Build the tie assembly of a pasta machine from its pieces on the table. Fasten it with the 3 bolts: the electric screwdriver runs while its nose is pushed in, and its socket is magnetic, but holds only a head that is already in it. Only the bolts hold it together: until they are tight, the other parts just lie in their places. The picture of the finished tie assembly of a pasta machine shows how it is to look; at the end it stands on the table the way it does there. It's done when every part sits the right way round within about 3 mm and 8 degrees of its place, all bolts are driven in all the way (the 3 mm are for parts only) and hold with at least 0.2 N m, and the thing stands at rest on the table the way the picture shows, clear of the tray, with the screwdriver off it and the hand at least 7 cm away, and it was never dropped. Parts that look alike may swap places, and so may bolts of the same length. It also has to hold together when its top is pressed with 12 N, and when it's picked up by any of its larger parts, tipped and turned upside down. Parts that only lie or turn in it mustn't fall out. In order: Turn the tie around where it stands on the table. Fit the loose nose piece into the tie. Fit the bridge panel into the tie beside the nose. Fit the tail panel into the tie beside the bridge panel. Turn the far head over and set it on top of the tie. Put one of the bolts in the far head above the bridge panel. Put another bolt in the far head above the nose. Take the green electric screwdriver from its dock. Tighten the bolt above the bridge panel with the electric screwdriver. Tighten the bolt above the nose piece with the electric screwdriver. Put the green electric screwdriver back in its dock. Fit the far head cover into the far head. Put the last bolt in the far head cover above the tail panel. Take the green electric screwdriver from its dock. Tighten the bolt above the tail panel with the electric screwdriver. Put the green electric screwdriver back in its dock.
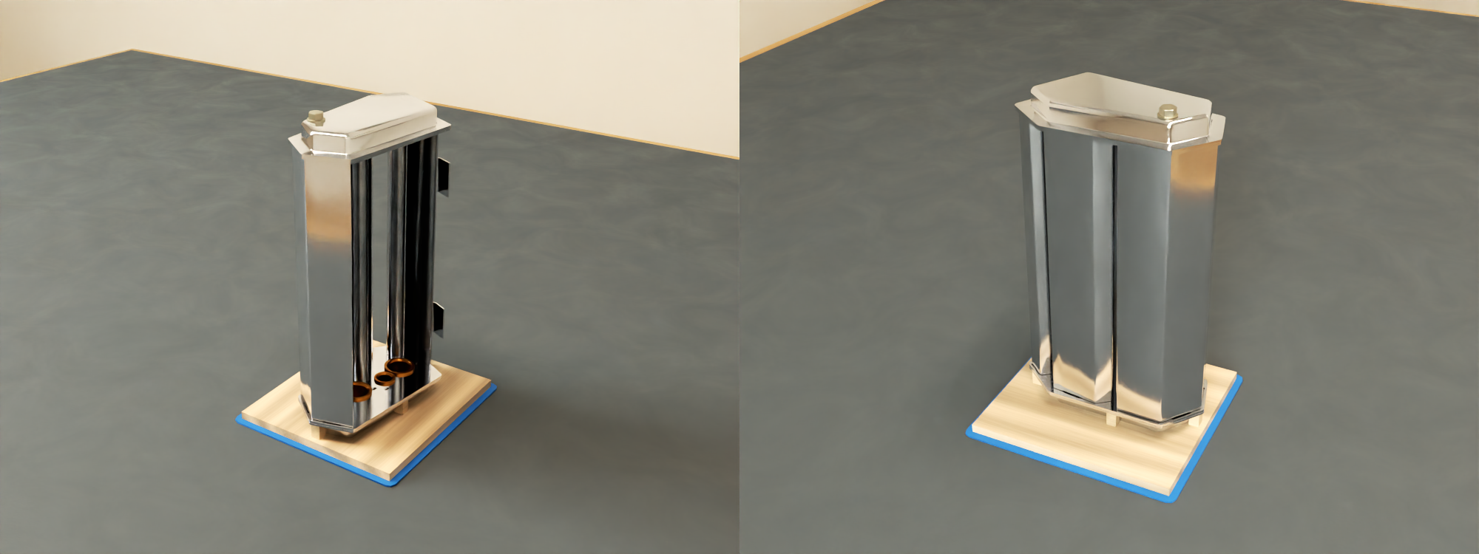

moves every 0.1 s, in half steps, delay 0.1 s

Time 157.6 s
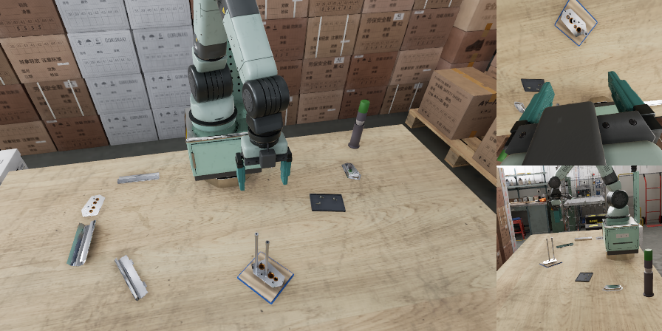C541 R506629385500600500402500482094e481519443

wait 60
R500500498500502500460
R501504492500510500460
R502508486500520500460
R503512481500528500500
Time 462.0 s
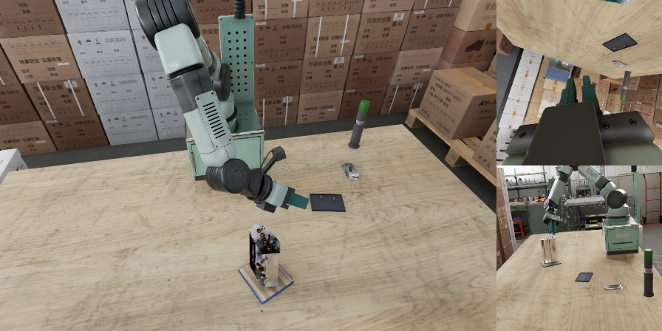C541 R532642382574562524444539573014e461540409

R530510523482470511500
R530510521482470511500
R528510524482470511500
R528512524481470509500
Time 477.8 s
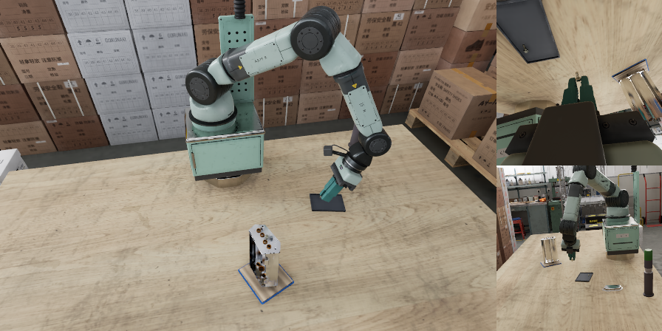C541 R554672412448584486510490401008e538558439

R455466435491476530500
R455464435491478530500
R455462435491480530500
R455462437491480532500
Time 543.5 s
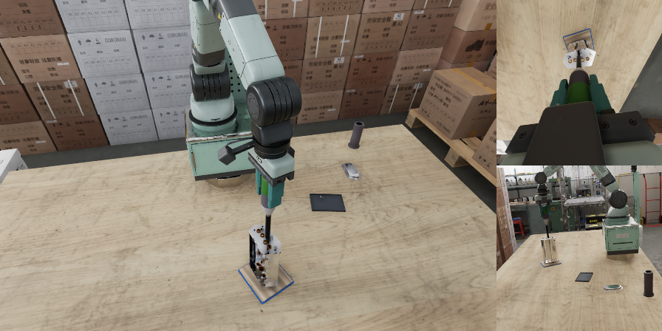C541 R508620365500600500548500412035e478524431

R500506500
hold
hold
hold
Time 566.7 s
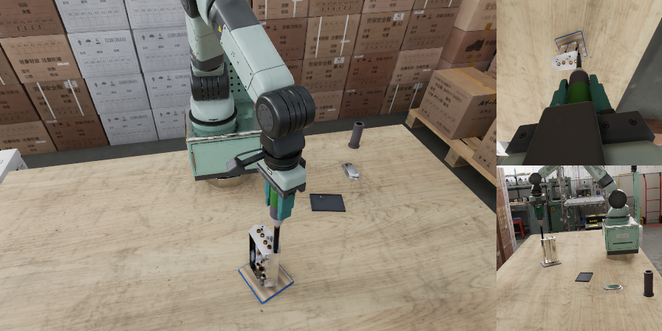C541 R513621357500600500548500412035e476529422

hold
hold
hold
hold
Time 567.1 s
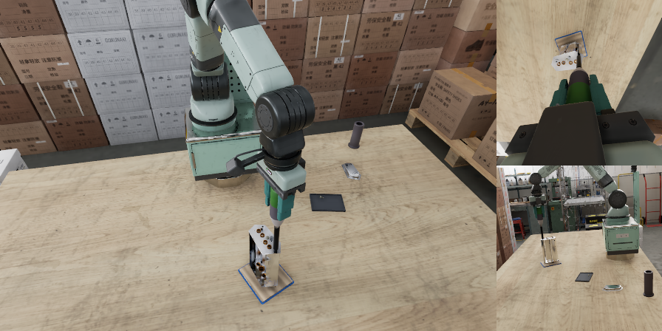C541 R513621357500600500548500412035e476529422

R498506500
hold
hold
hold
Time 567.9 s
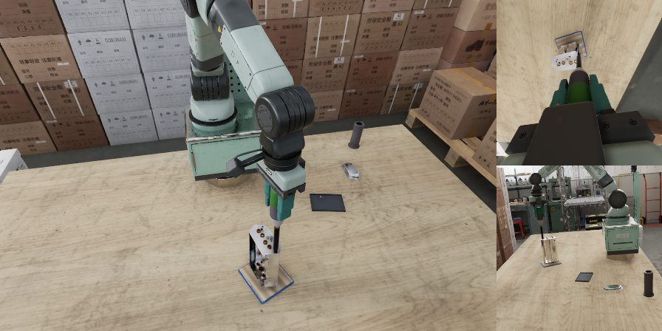C541 R513621357500600500549499413035e476529422

hold
R498506498
hold
hold
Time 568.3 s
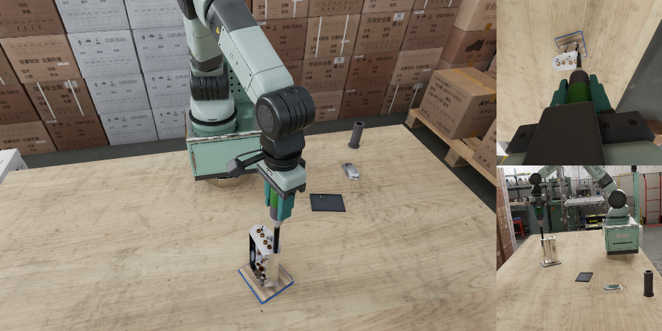C541 R513621357500600500549500413035e475530421

R498506500
hold
hold
hold
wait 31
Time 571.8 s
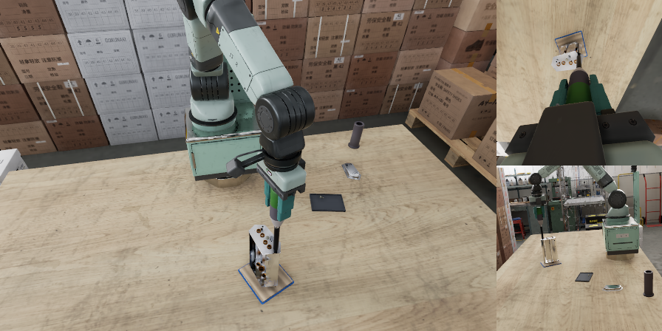C541 R513621357500600500548500412035e475530421

hold
hold
hold
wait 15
R500498500
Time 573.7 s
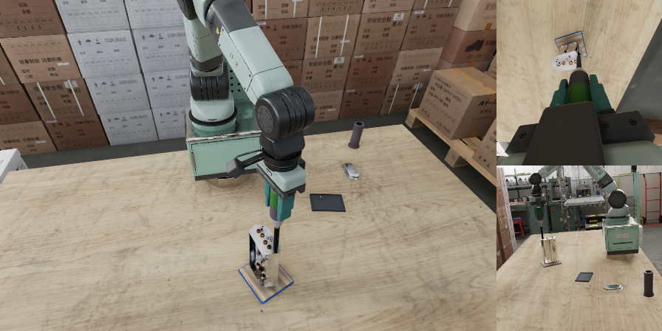C541 R513621357500600500548500412035e475530421

R500488500
R498484500
R498476500
R500472500
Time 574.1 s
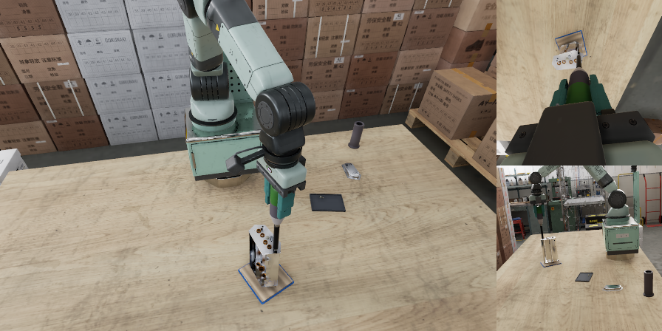C541 R512618357500600500548500412035e475529423

R502468502
R505456505
R514450512
R544468531500496500500
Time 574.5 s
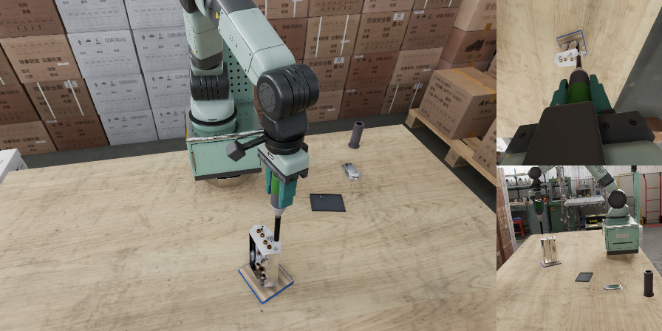C541 R514610358500600500548500412035e475527426

R573494551500492500500
R588508562500490500500
R586510565500490500500
R584510567500492500500
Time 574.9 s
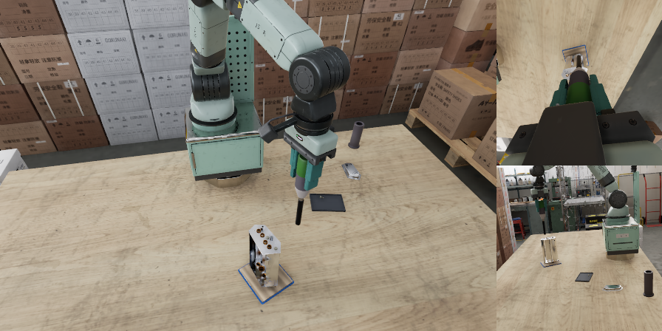C541 R531610371500600499554500416035e481525430

R582510567502492500500
R581508570502490500500
R579508572500490500500
R575506573500492500500
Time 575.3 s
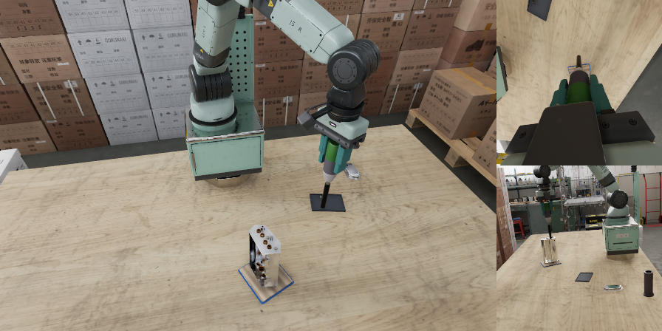C541 R548613386499600500560500420035e488525433

R574508577500492498500
R568510580500490498500
R567510584500490500500
R567508586500490500500
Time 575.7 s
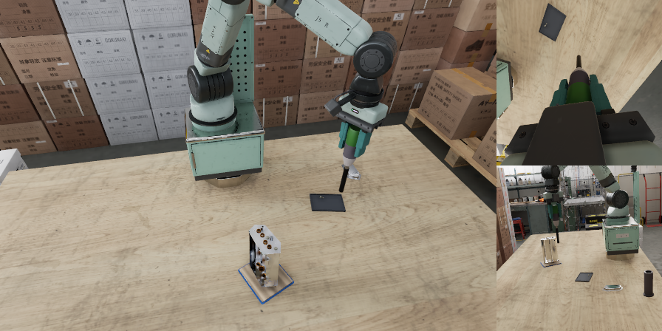C541 R562615401500600499564499423035e493525435

R568506588500492500500
R566506588502492500500
R561508587502490500500
R558510590500490500500
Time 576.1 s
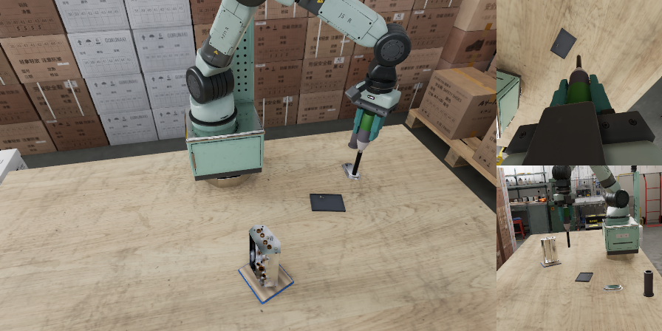C541 R578617423500600500570500429035e504528440

R553508588500492500500
R553508597500490500500
R549508597500490498500
R547508598500492498500
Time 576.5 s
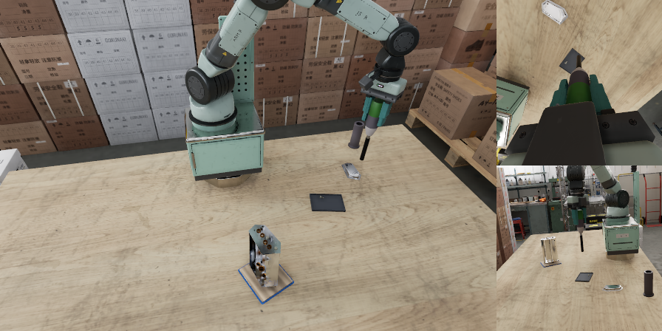C541 R589619443500600499575499434035e513530445

R544510594502492500500
R540510595500490500500
R539510599500490500500
R537508599500492500500
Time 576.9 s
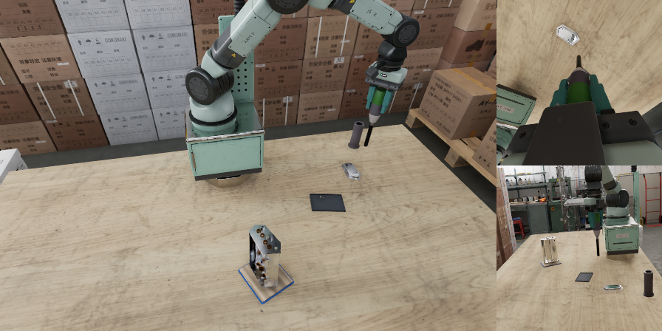C541 R597621461500600499579499438035e520533450

R533508602502492500500
R530508605500490500500
R526508607500490500500
R524508609500490500500
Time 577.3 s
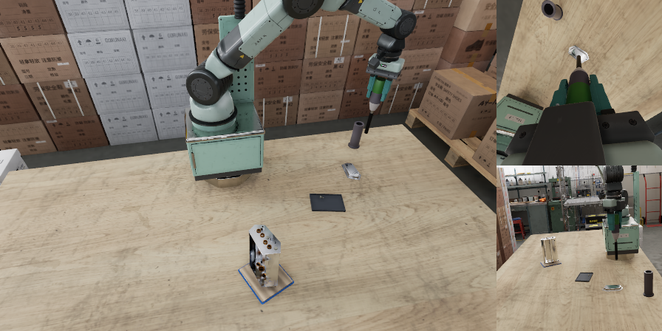C541 R604624484500600499583500444035e529538459

R521508602500492498500
R519508598502492498500
R515508591502492500500
R512516571500494500500
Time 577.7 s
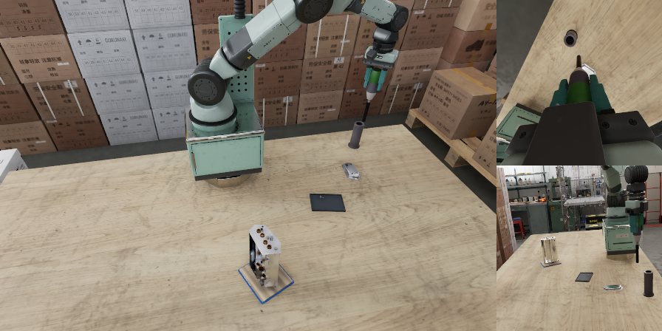C541 R609626509500600500587500450035e539546473

R510526547500496500500
R504536524
R501542508
R500548502
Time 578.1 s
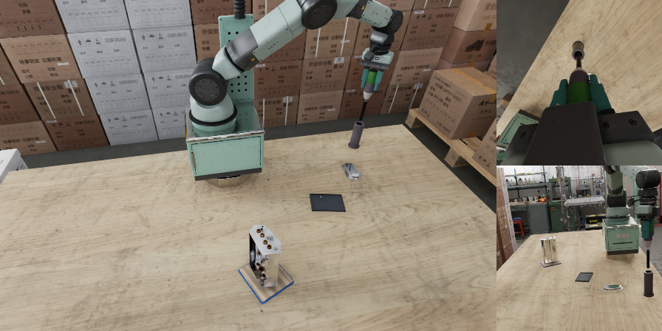C541 R610632515500600500587500451035e541550477

R502552502
R502556500
R500564500
R500566500
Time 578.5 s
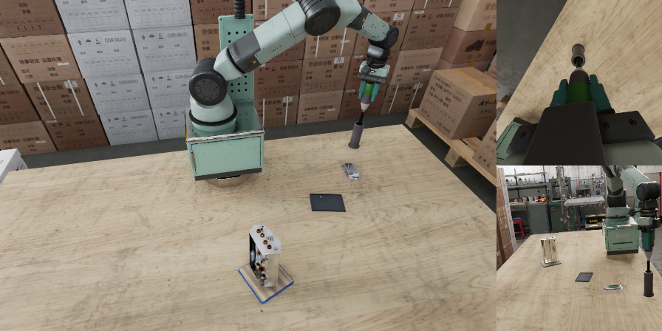C541 R610647515500600500587500451035e546556477

R500564500
R500554500
R500544502
R500526502
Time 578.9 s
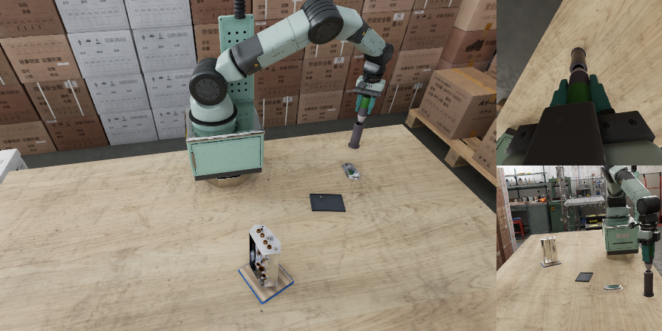C541 R610659516500600500587500451035e549562478

R500506500
hold
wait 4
R500500500
R500502498
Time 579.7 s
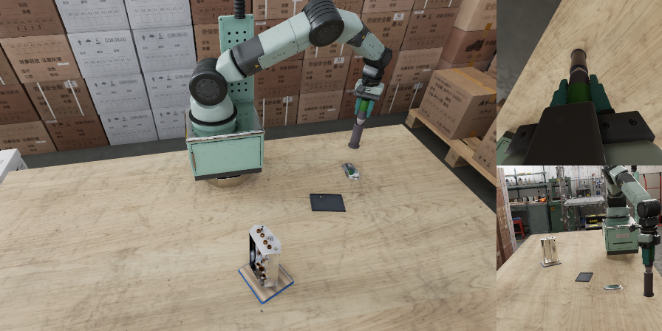C541 R610660516500600500587500451035e549563478

R500504498
R500504500
R500502500
R500498500
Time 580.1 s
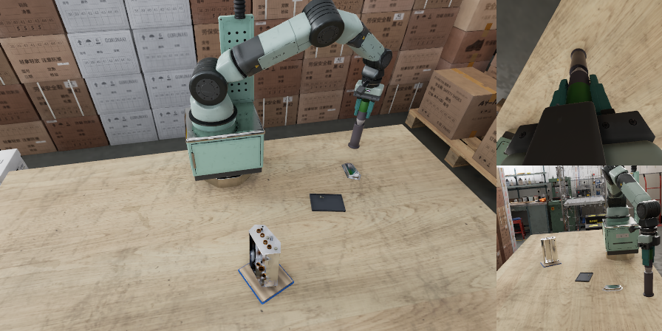C541 R610661515500600500587500451035e549563478

hold
hold
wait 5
R502500500500500500519
hold
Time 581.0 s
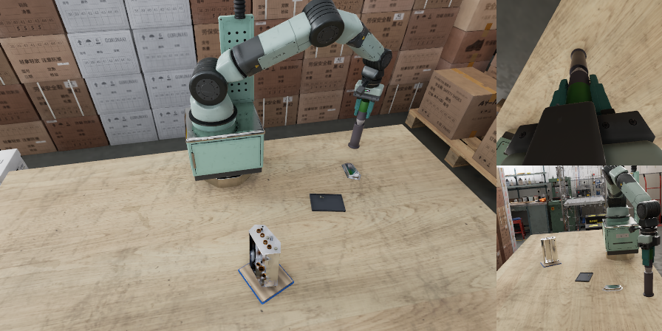C541 R610661515500600500587500451035e549563478

hold
hold
hold
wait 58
R500488500
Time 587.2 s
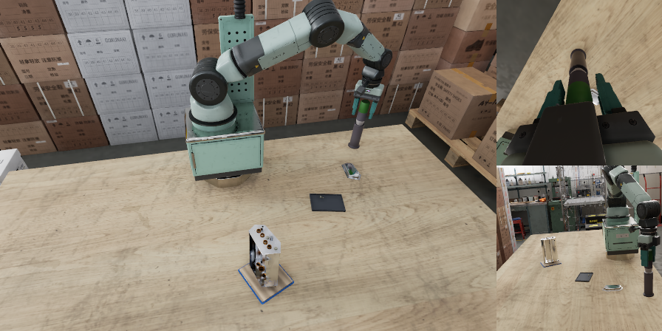C541 R610661515500600500587500451054e549563478

R500466500
R500444500
R500428500
R499424496500502500508
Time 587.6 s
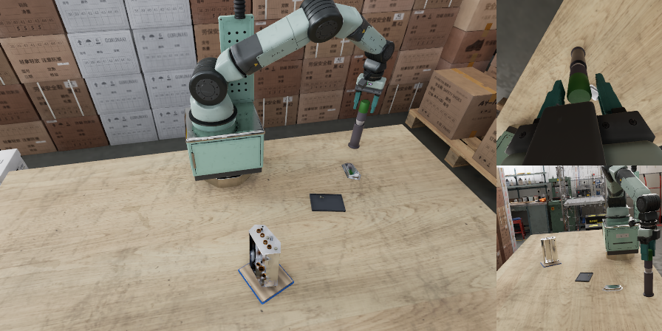C541 R610651515500600500587500451054e546558478

R499426492500506500500
R496436487500516500500
R492448479500528500500
R491460471500534500500
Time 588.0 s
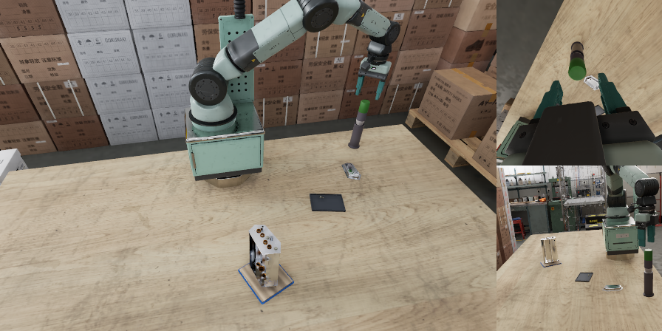C541 R609636512501600500581499441062e541550476

R491466471500536500500
R491466471500538500500
R489468469500536502500
R488476464500538502500
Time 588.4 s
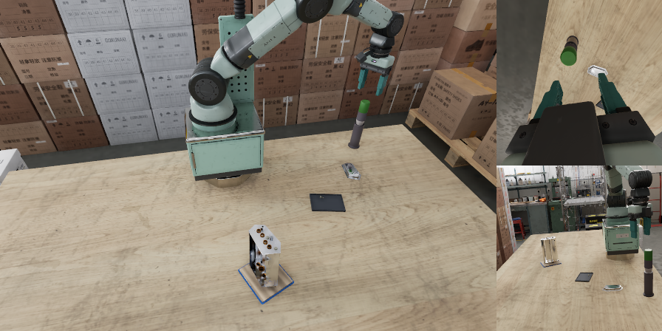C541 R607629506500600500562500421062e537544474

R487484462500536500500
R484490456500538500500
R484496454500538500500
R484500456500536500500
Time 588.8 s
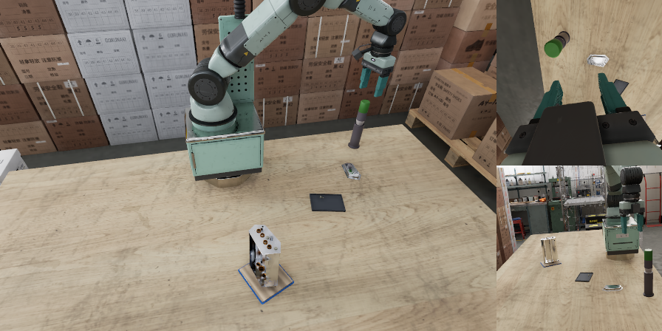C541 R604627497500600500537500407062e532539471

R484500454498536500500
R485502458500536500500
R485508458500538500500
R488516465500536502500
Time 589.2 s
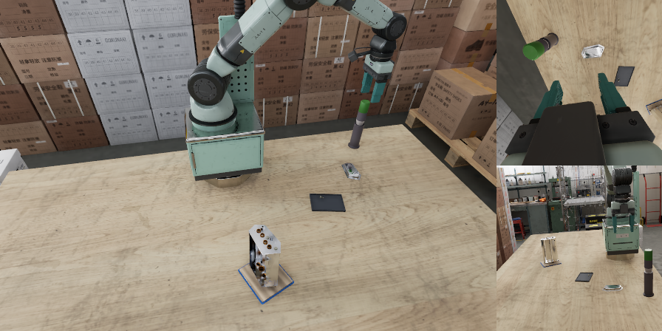C541 R601628487500600500510500400062e528536468

R491524473500536500500
R492532479500536500500
R493538485500536500500
R496542488500536500500
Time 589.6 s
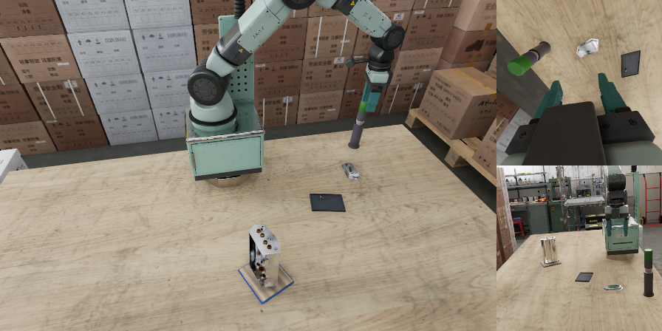C541 R599634482500600500483500402062e529536468

R496548488500538500500
R496548488500538500500
R496548488500536500500
R496546490500536500500
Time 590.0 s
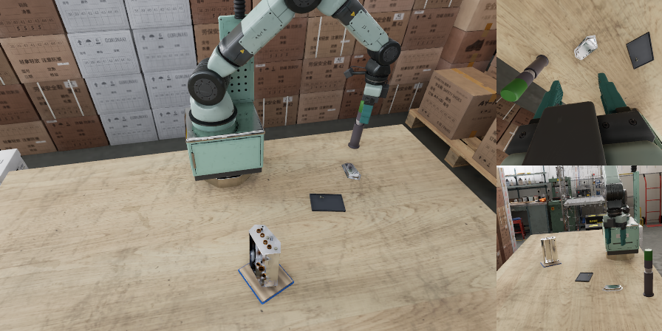C541 R598645480500600500455500410062e532539469

R496544490500536500500
R495546493500536500500
R495546493500536500500
R497546492500536500500
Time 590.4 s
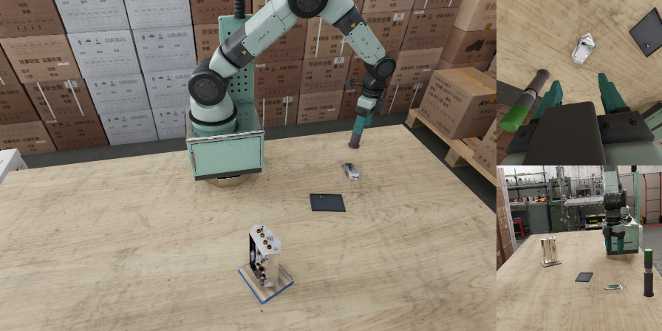C541 R597653478499600500435500424062e535542470

R498546490500536500500
R498546490500536498500
R496548490500536500500
R497548492500536500500
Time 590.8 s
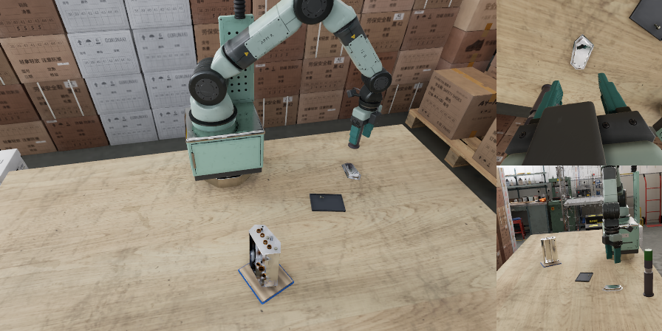C541 R597665476500600500415500448062e540548472

R499548492500536500500
R496548490500536500500
R496544488500534500500
R497538492500530500500
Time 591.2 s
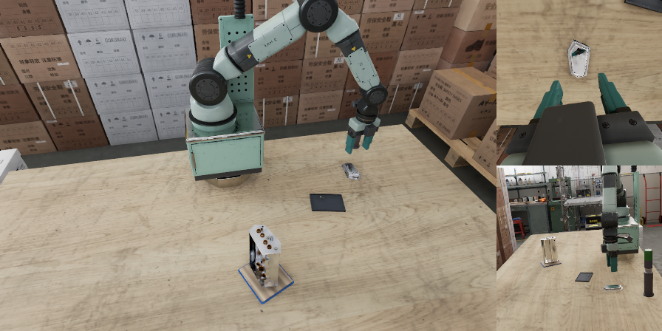C541 R596675474499600500404499472062e544554474

R497528494500522500500
R497518496498514498500
hold
hold
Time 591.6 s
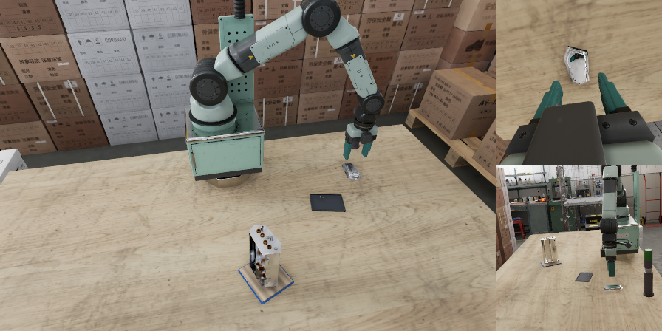C541 R596680473500600499401500484062e546556475

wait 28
R500500500500500500503
R502512500
R504530499502502500500
R504546499502502500494
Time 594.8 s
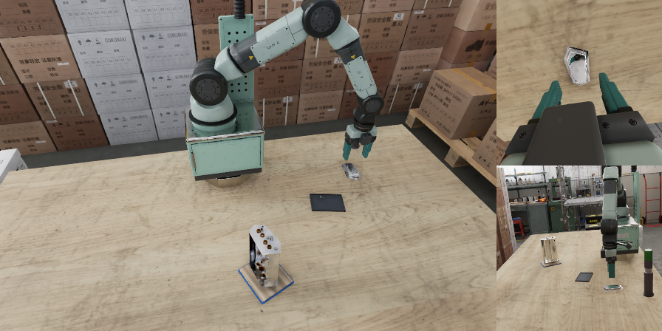C541 R596683473500600500401500484065e547559475

R504552497500502500500
R504550499
R502546500
R502538500
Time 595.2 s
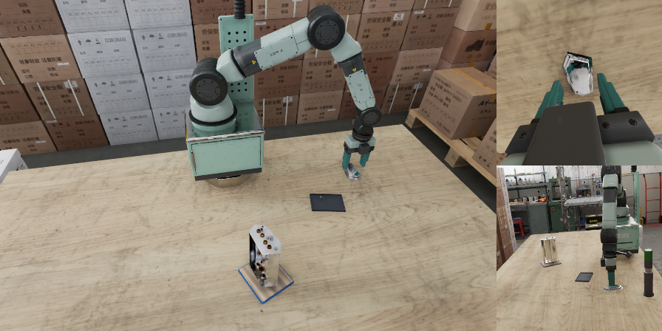C541 R597693473500600500401500485060e551567475

R500534498
R500522500
R500510500
hold
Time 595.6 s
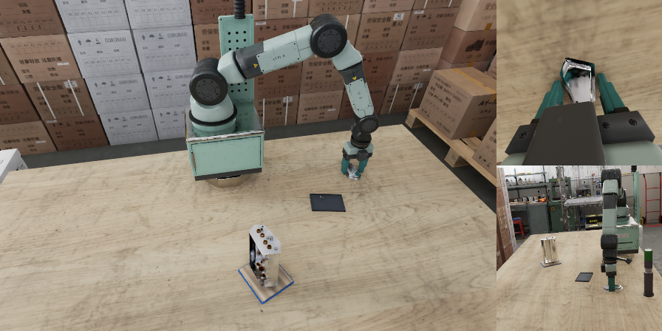C541 R597698473500600500401500485060e553571475

R500500500
hold
hold
R500500500500500500495
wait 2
R500500500500500500495
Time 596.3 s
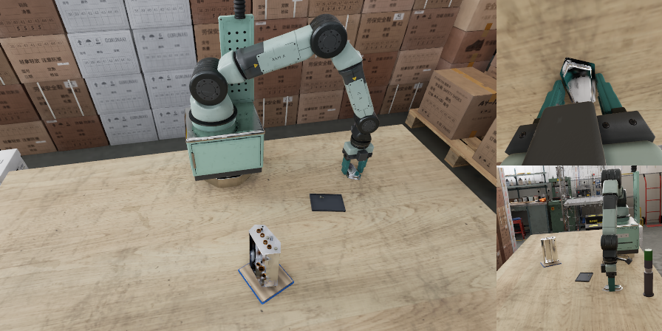C541 R597698473500600500401500485055e553571475

hold
R500500500500500500495
hold
R500500500500500500495
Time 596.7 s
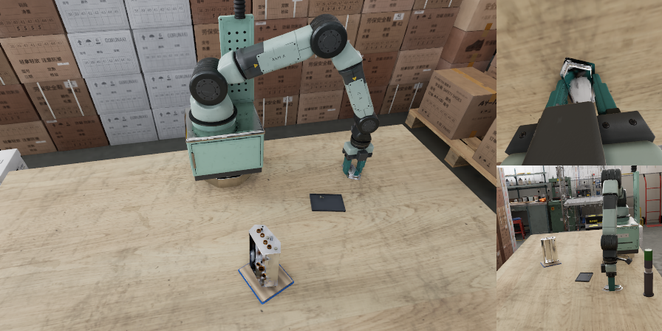C541 R597698473500600500401500485045e553571475

hold
R500500500500500500495
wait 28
R500498500
R500492500
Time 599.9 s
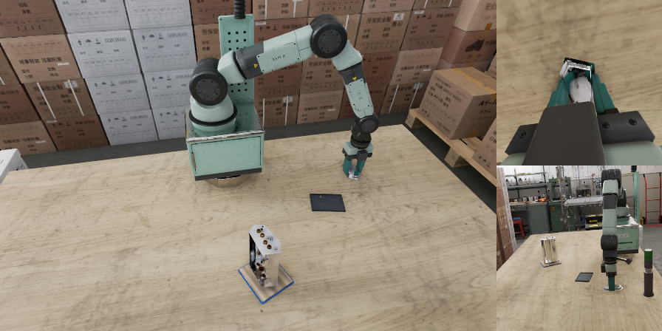C541 R597698473500600500401500485042e553571475

R500482500
R500468498
R497458494
R490450475
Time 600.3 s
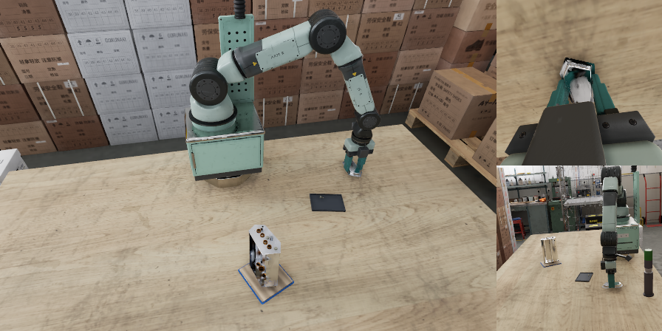C541 R597693472500600500401500485042e552568475

R480448453500496500500
R471454434500492500500
R463464423500492502500
R459468414500492502500
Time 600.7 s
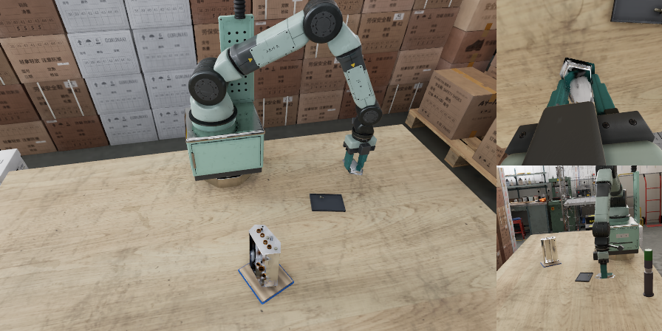C541 R592683461500600500402500481042e547558468

R457470414500492500500
R455468414500492500500
R455466414500492500500
R455468414500492500500
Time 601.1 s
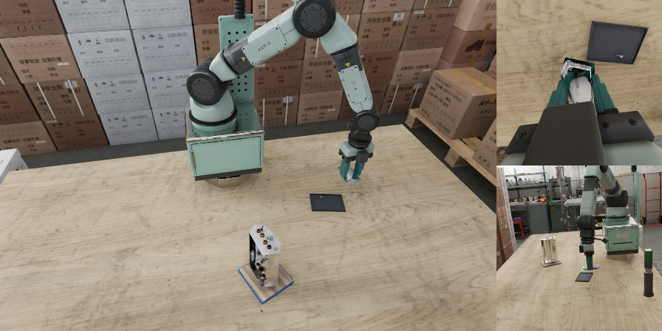C541 R581675440500600500403500474042e537549452

R456470416500492502500
R452468417498492502500
R450470421500492500500
R446470420500492500500
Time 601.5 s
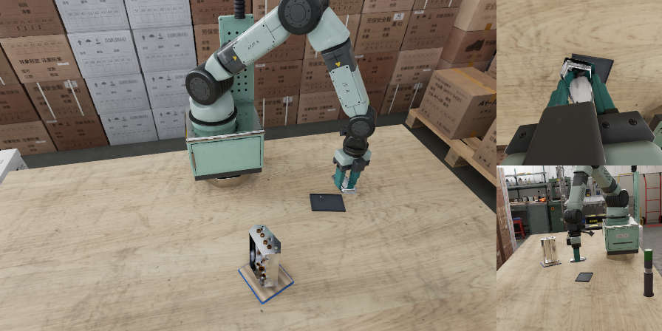C541 R571668422500600500405500469042e527543441

R446470422500492500500
R444470418500492500500
R442470419500492500500
R440472421500492500500
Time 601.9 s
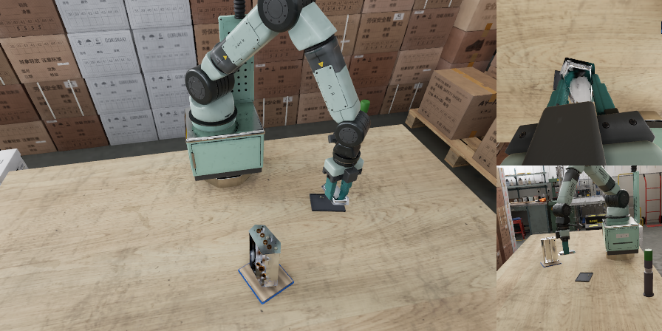C541 R559662405500600500407500463042e516539432

R440470421498492500500
R441470427498492500500
R439466425500492500500
R437466429500494502500
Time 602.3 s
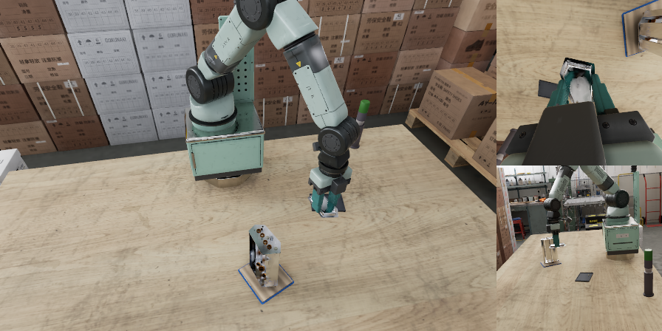C541 R546655388500600500410500457042e505536425

R434468430500494502500
R438470433500492500500
R441472437500492500500
R454478453500494500500
